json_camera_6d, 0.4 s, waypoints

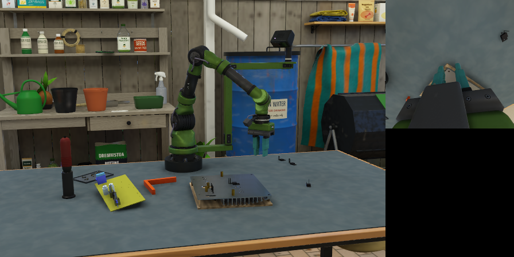R 273 96 1728, 1 99 17, 81 9 -57, 28. Camera 510, -1 -98 -17
{"arm": {"position": [0.273, 0.096, 1.728], "rotation": [0.581, -0.139, 0.802, 0.814, 0.091, -0.574], "gripper": 0.028}}

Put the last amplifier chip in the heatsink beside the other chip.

{"arm": {"position": [0.362, 0.078, 1.840], "rotation": [0.124, -0.172, 0.977, 0.992, 0.006, -0.125], "gripper": 0.028}}
